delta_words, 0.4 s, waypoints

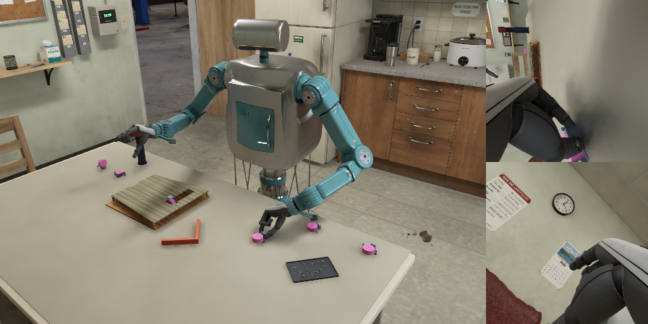R -482 643 1534, -56 48 -68, -31 -88 -37, 72, tips 15 -12 123, 15 105 124, 6 44 74. L 51 884 1253, -54 71 -45, 64 0 -77, 5, tips 16 -32 124, 16 -59 125, 6 -45 63. Base. Camera 899, -1 43 90, 100 3 0

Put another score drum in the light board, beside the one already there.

Rt500500500i500500501m500500500 L up 3 close 5t501488497i502511496m500500500 B500500500
